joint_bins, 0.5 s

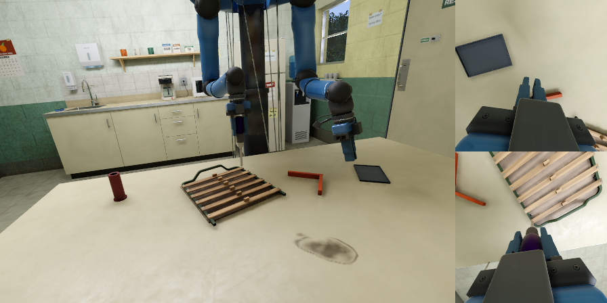R joints -23 -15 121 -2 -96 12, 351 -109 184, 16 2 -99, 18 -98 1, 38. L joints 1 7 83 -11 -80 45, 523 261 113, 19 18 -96, 70 -71 0, 11. Torso joints 813. Base. Camera 1224 -130 412, -94 -4 -33, -2 100 -8

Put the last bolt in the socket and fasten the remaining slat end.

129 127 125 128 132 127 80 128 128 128 128 128 128 29 128 128 128 128
